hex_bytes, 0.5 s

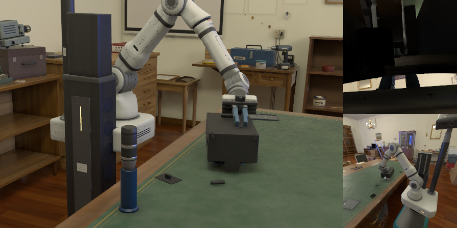R 226 326 1261, -6 38 -92, 100 -1 -6, 15. Base. Camera 461, 1 24 97, 100 -3 0

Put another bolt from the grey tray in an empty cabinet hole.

77E84C6BD8068167F0DCB800800800
